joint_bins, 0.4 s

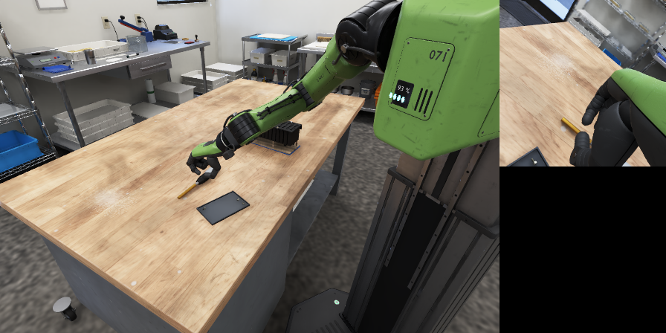R joints -24 50 124 -77 77, 378 -416 124, 10 -12 -99, 68 -71 16, 3, tips 17 34 106, 18 61 108, 6 43 74, -10 40 66. Torso joints 751. Base. Camera 536 280 606, -35 -77 -54, -91 42 0

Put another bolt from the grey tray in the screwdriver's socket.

128 124 125 131 125 10 128 128 128 128 128 128 128 128 128 128 128 128 95 128 128 128
